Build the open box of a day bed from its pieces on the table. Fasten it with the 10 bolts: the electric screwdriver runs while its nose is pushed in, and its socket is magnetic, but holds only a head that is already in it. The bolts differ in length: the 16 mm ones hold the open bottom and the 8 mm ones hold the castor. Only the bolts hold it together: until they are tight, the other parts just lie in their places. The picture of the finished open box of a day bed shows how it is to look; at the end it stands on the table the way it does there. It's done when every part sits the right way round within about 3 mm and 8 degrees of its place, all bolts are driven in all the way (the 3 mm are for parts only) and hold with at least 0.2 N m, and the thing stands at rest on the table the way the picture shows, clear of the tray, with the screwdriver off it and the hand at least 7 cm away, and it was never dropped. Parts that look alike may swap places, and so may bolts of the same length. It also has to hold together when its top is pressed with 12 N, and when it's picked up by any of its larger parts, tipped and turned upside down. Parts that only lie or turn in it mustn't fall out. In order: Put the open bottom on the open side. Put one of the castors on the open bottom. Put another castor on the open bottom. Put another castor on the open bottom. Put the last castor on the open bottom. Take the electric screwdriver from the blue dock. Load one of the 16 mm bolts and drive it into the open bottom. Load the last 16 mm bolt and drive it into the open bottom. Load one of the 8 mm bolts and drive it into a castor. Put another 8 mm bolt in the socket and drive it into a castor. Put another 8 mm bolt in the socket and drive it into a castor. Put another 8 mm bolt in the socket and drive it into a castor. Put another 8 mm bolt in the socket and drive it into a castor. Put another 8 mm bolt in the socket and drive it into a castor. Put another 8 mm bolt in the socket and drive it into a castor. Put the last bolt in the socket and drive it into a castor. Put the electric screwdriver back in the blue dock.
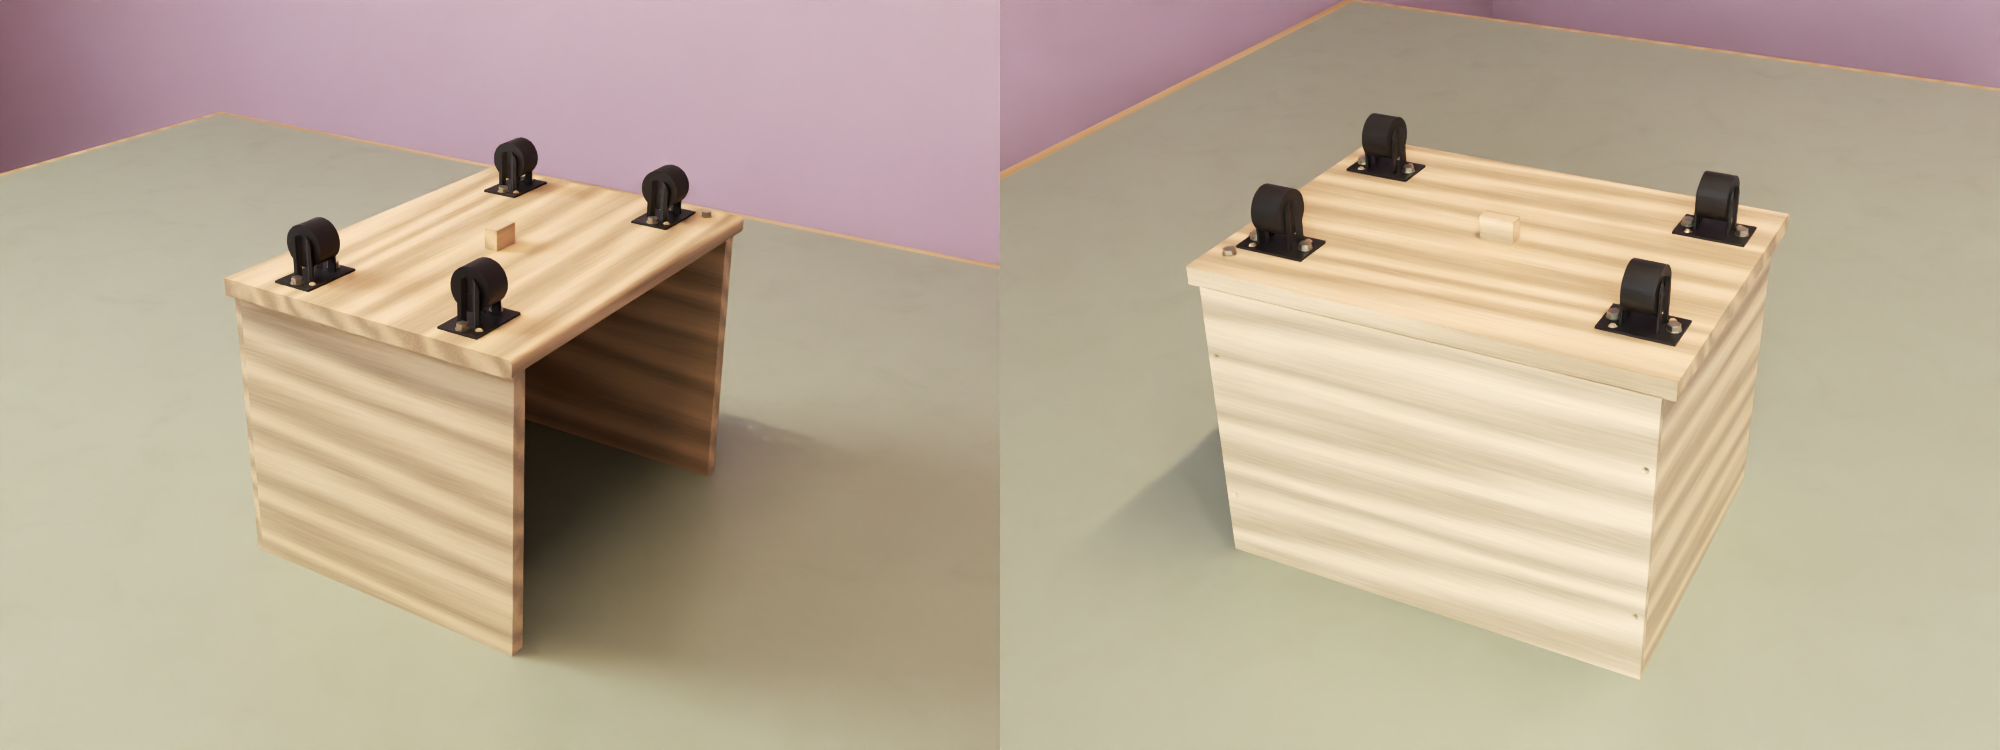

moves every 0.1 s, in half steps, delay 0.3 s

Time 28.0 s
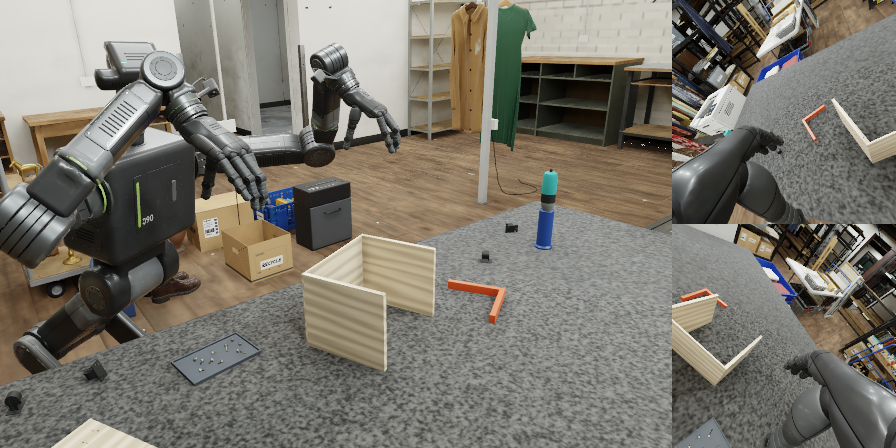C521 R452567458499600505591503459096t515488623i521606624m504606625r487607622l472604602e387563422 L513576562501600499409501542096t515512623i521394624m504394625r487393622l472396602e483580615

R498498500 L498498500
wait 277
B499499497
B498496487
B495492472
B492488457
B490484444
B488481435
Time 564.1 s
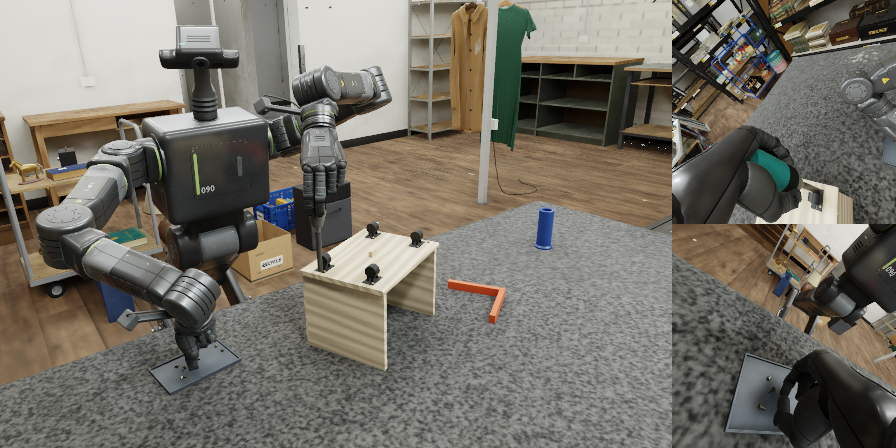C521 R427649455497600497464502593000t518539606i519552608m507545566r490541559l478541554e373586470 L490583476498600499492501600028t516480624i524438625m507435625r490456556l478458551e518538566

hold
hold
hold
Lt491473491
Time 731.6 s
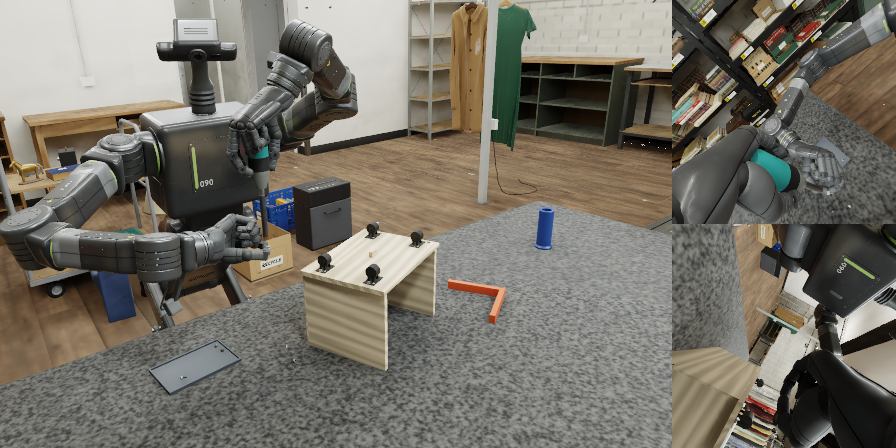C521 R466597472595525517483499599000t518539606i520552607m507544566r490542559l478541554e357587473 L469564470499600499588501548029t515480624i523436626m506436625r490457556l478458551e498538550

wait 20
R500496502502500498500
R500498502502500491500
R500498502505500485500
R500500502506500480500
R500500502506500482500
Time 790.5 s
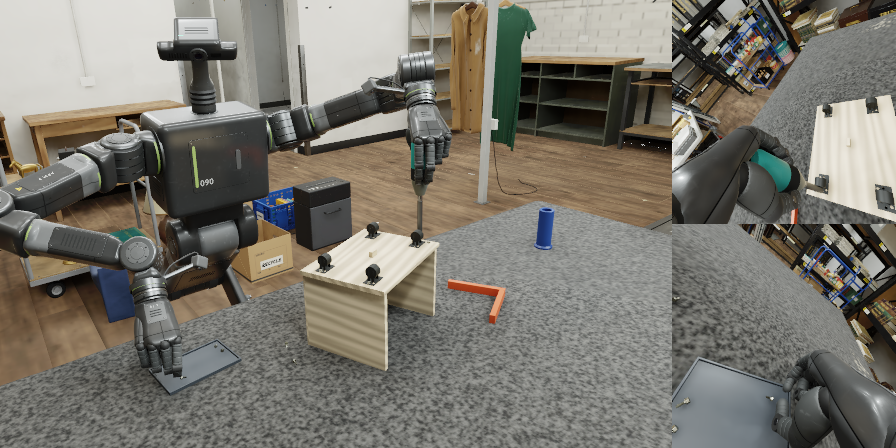C521 R418646447506600498542496409002t518535607i518560608m506543574r490540566l479539560e331580480 L542579506501600499492501600029t515480624i523436626m507436625r490457556l478458551e537544599

L498506502
L498504502
L498496502
hold
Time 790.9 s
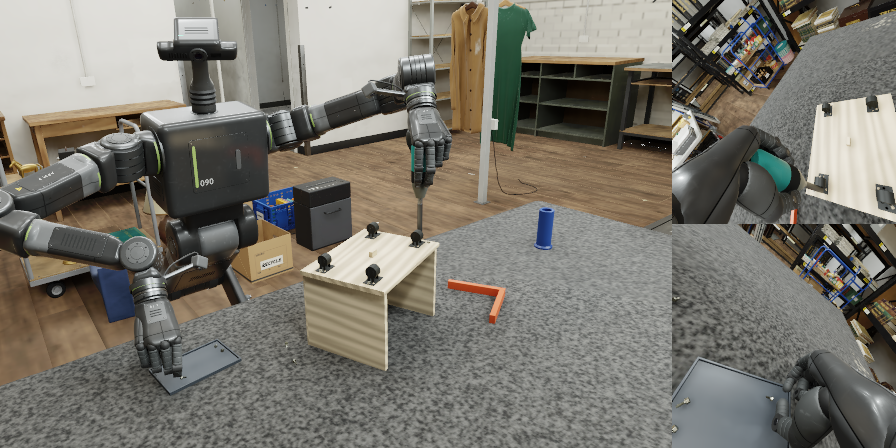C521 R418646447506600498542496409002t518535607i518560608m506543574r490540566l479539560e331580480 L542581505501600500492500600029t515480624i525437626m506436625r490457556l478458551e537545599

hold
Lt503473492
hold
hold
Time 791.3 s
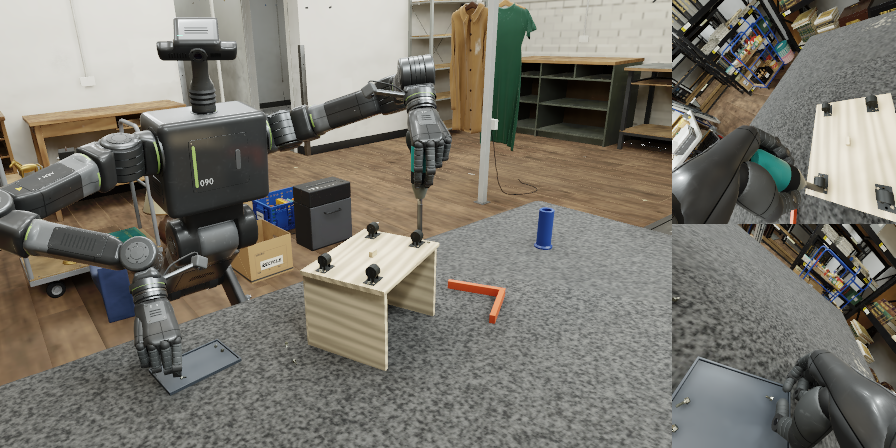C521 R418646447506600499542496409002t518535607i518560608m506543574r490540566l479539560e331580480 L542581505501600500491500600029t515480624i525437626m506436625r490457556l478458551e537545599

hold
hold
hold
hold
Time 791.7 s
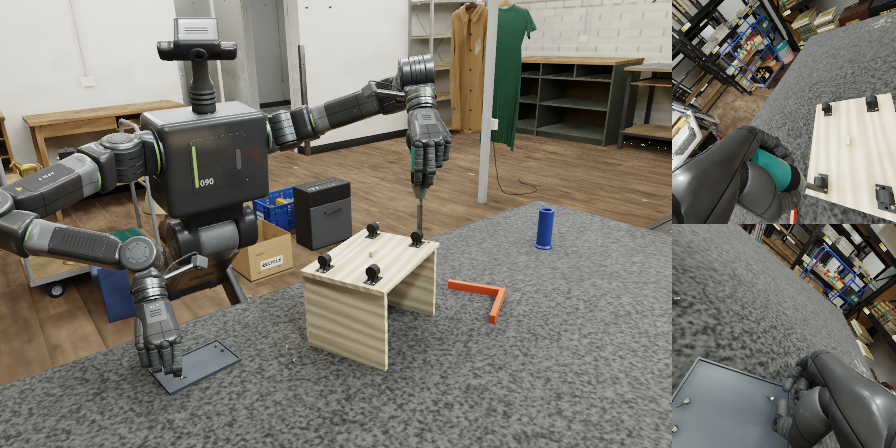C521 R418646447506600498542496409002t518535607i518560608m506543574r490540566l479539560e331580480 L542581505501600500492500600029t515480624i525437626m506436625r490457556l478458551e537545599

Li497513495
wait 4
L498500502
L498504502
L498506502
L500508502
hold
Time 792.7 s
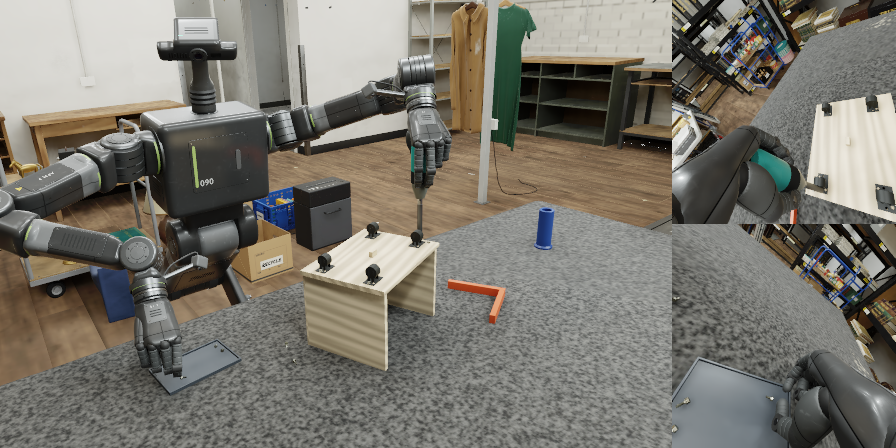C521 R418646447506600498542496409002t518535607i518560608m506543574r490540566l479539560e331580480 L542581505501600500492501600029t515480624i524437625m506436625r490457556l478458551e537545599

hold
hold
hold
hold
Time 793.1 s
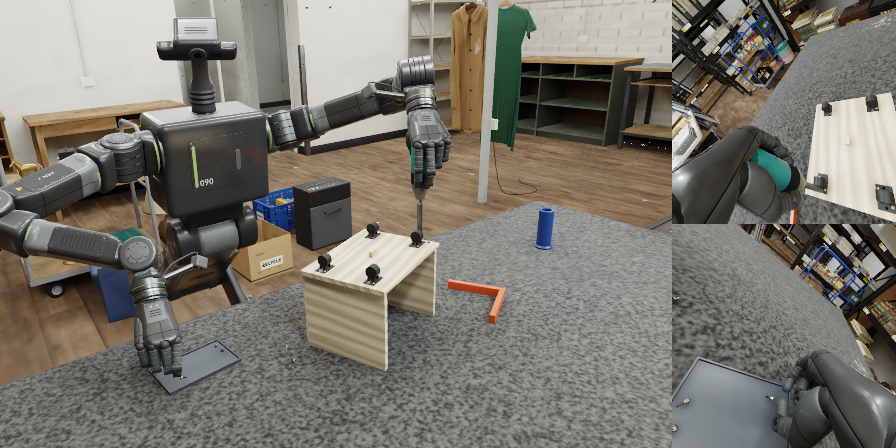C521 R417646447506600498542496409002t518535607i518560608m506543574r490540566l479539560e331580480 L542581505501600499491501600029t515480624i524437625m506436625r490457556l478458551e537545599

L498506502e507532494
Re500500500 L498508502
L500510502e505524497
Re502486502
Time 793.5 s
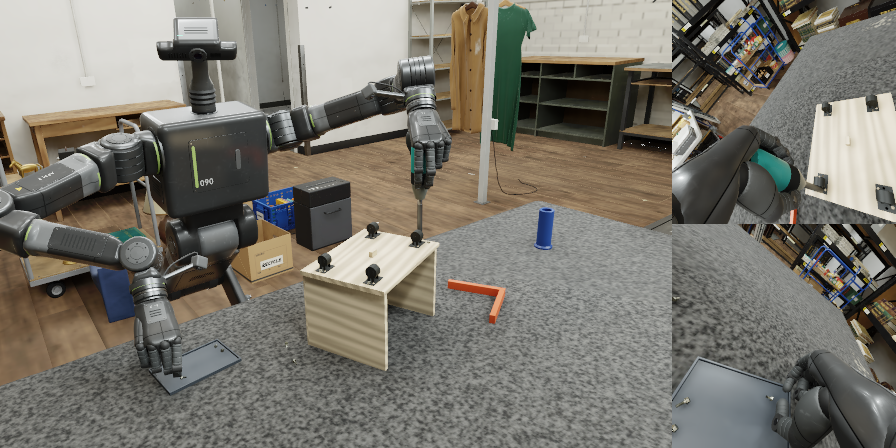C521 R417646447506600499542496409002t518535607i518560608m506543574r490540566l479539560e331580480 L542581505501600499491501600029t515480624i524437625m506436625r490457556l478458551e537545599

hold
hold
hold
L500508502
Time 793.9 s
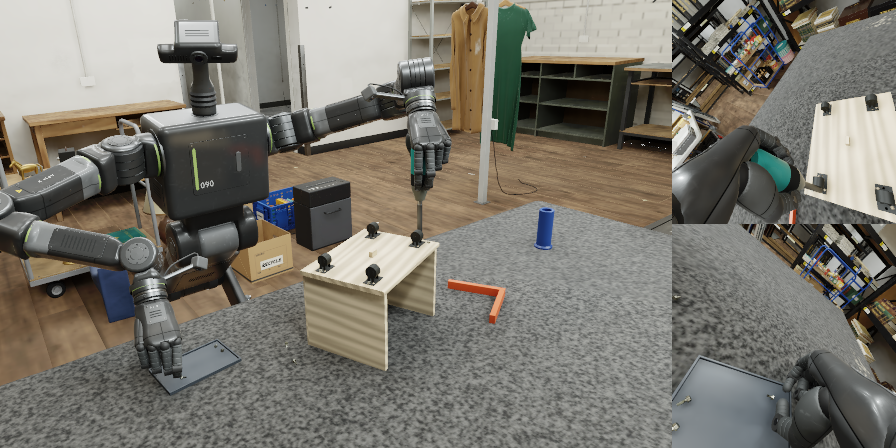C521 R417647448505600499542497409002t518535607i518560608m506543574r490540566l479539560e331581480 L542582505501600499491501600029t515480624i524437625m506436625r490457556l478458551e538549598

hold
Lt502473493
R503502503500498500500
R506506507500496500500
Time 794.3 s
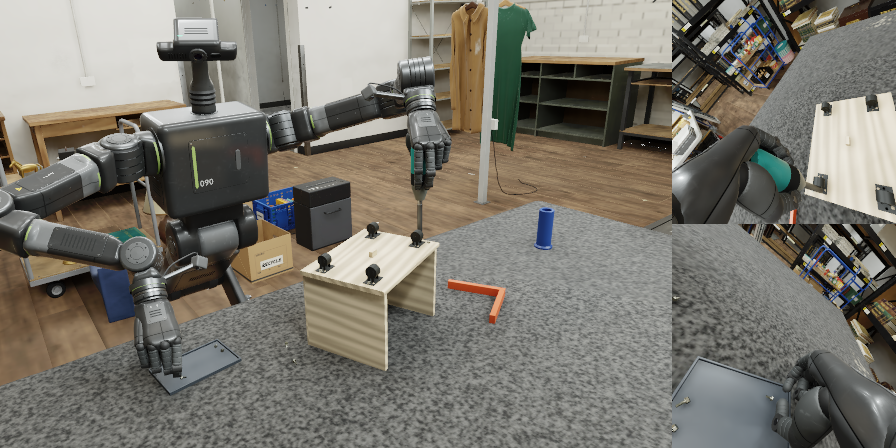C521 R417646447506600499542496409002t518535607i518560608m506543574r490540566l479539560e331580480 L542582505501600499491501600029t515480624i524437625m506436625r490457556l478458551e538548598

R510512510500496500500
R511512512500494500500
R511514512 L501508504
R506512509
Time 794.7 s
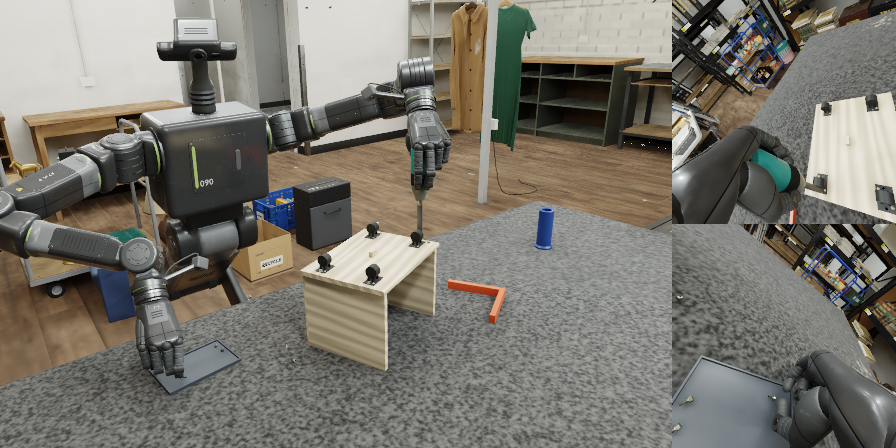C521 R418647448506600499543496410002t518535607i518560608m506543574r490540566l479539560e331580480 L542582505501600499491501600029t515480624i524437625m506436625r490457556l478458551e538548598

R503512505
R500510502
R500506500
hold
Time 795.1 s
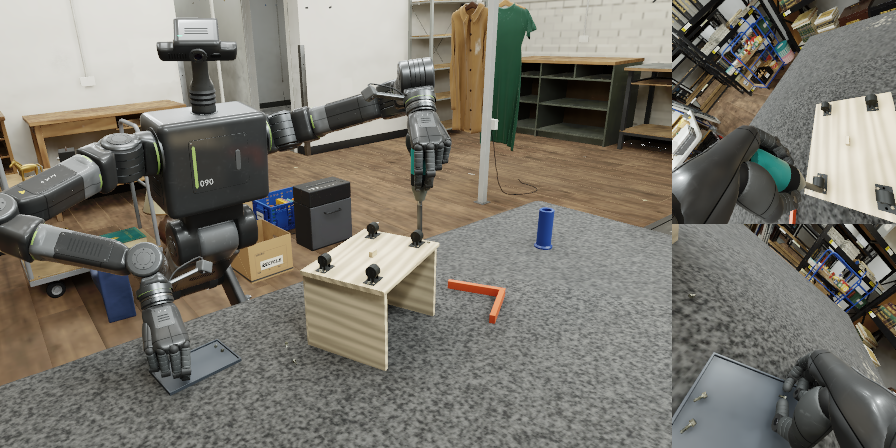C521 R420650450506600499545497411002t518535607i518560608m506543574r490540566l479539560e333582480 L542582505501600499491501600029t515480624i524437625m506436625r490457556l478458551e538548598

L500508502
hold
hold
hold
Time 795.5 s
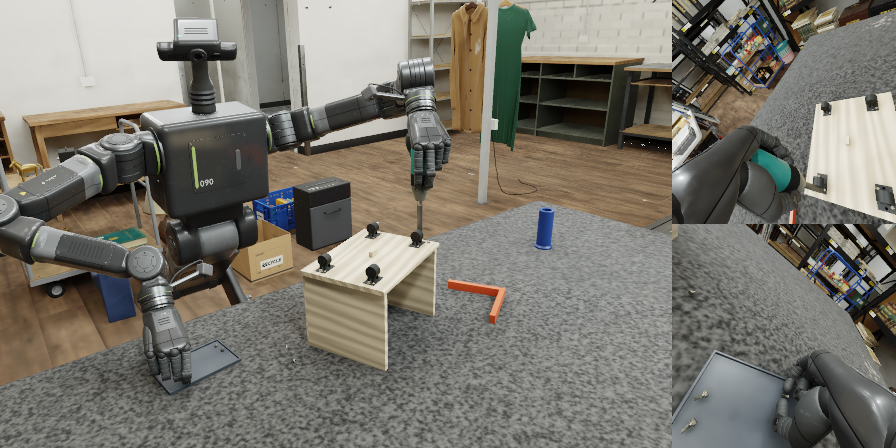C521 R420652449506600499545497411002t518535607i518560608m506543574r490540566l479539560e333583479 L542582505501600499491501600029t515480624i524437625m506436625r490457556l478458551e538548598

hold
R500500500
hold
Rt500501499i500499500
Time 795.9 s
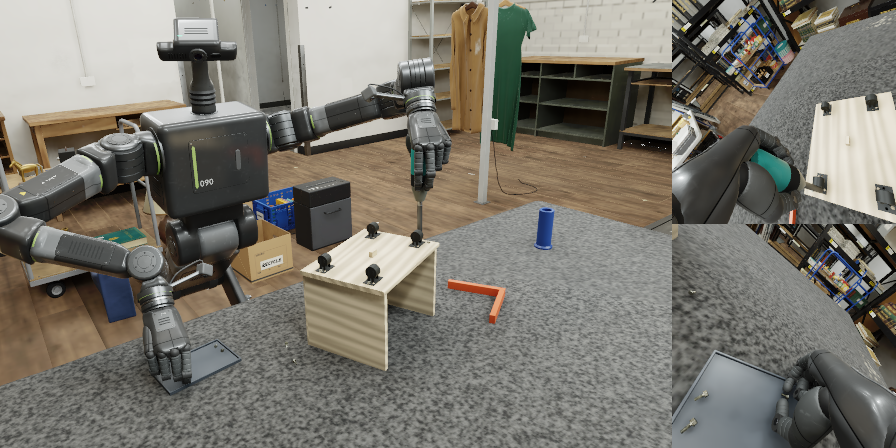C521 R420652449506600499545497411002t518535607i518560608m506543574r490540566l479539560e333583479 L542582505501600499491501600029t515480624i524437625m506436625r490457556l478458551e538548598

R500500502t500504499i500495500 Lt501473492
Rt500504500 L501508504
Ri501495500
Ri501495500
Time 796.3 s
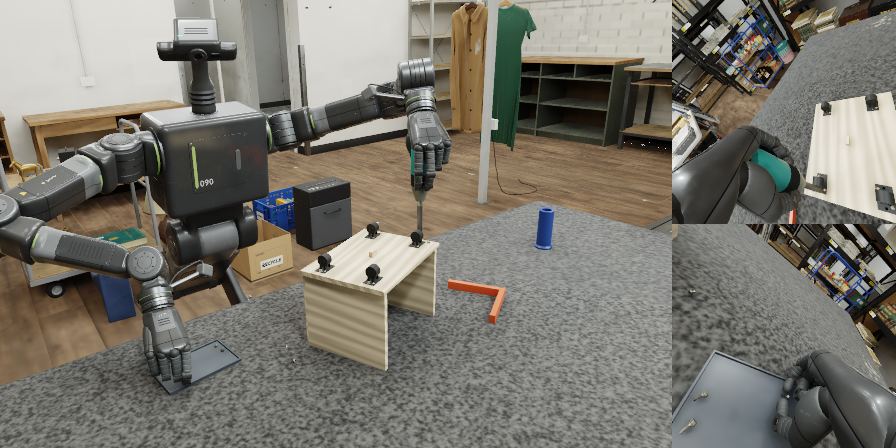C521 R420652449506600499545497411001t518535606i518559608m506543574r490540566l479539560e333583479 L542583505501600499491501600029t515480624i524437625m506436625r490457556l478458551e538548598

Rt500501500i501495500
Rt500503500
Rt500504500 Lt493474493
Rt500501499i500498499r500500499l500500499 L498508500t489475493
